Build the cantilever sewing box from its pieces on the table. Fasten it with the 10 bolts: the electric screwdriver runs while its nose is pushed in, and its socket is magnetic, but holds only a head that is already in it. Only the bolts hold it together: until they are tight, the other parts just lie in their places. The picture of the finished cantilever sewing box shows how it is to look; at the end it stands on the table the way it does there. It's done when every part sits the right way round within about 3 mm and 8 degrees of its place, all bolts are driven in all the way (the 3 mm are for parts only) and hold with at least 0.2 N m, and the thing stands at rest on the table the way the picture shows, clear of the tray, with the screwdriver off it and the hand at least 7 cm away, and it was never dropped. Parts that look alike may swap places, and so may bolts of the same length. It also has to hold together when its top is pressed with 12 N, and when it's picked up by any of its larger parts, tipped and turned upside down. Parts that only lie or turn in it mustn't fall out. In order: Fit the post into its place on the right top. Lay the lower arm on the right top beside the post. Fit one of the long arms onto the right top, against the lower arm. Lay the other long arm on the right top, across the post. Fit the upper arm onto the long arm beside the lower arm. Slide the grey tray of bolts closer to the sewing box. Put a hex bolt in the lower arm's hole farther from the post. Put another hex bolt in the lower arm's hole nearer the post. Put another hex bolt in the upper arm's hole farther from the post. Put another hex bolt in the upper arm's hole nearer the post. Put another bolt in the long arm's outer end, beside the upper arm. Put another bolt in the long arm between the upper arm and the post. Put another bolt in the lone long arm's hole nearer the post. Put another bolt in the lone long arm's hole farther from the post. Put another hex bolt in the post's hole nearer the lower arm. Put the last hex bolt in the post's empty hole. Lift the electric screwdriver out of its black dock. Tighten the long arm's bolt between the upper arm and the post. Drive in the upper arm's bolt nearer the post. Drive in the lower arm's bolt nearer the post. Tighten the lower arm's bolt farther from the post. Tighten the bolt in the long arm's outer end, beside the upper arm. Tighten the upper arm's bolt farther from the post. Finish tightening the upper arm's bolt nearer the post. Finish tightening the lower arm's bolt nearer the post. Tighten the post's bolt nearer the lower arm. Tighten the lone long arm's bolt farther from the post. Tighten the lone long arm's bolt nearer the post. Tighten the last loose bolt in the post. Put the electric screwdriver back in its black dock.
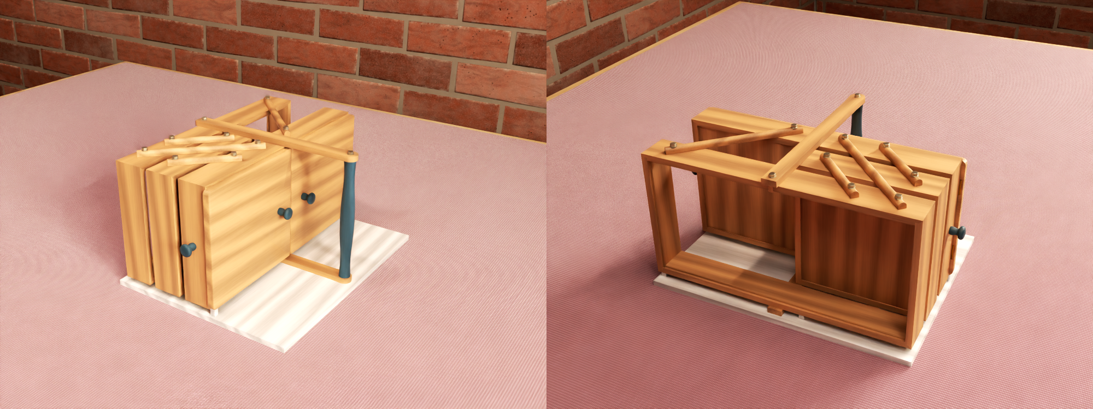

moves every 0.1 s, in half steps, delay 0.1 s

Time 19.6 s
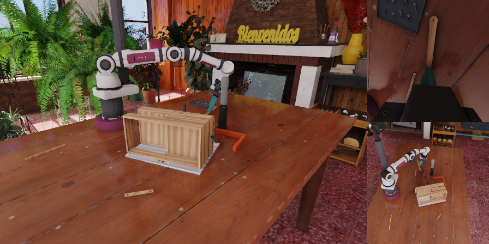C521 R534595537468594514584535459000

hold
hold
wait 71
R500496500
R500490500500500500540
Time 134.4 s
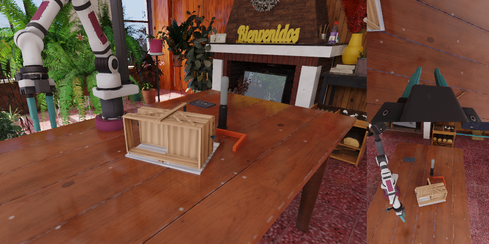C521 R394564402509597478441488421034

R402536465493536492500
R401536467493536492500
R401536467492536493500
R401536467491536492500
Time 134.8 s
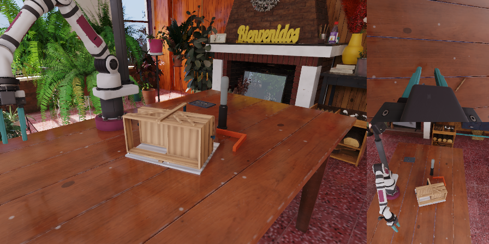C521 R374571395510595472422490439034

R401536467492536491500
R401536467493536492500
R403538468492536493500
R404540466492536493500
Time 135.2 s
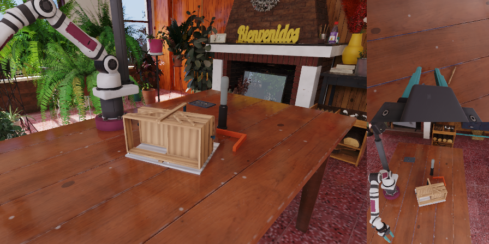C521 R351580388509593464407495463034

R404540466491536492500
R414538469492532493500
R427534475494526494500
R454524483495516497500
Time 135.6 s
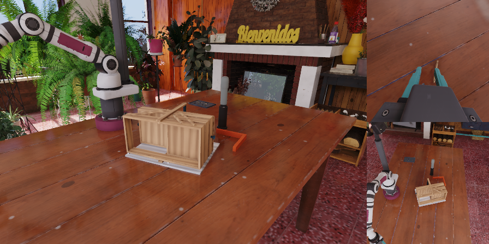C521 R333587381506591459401500486034

hold
hold
hold
hold
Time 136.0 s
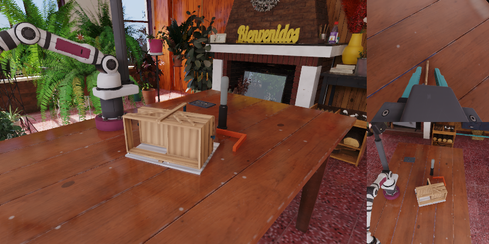C521 R329589380505590457400501491034

hold
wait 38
R500502500502500501481
R500510500511500501500
R500518500524500502500
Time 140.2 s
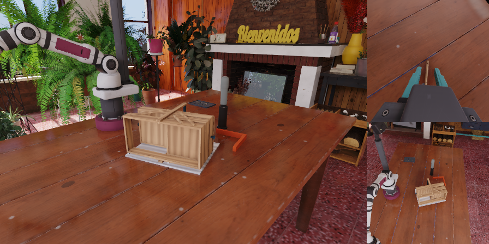C521 R329590380504590457400500491034

R501522503533500503500
R502522505536500505500
R501520507535502504500
R500518504529502502500
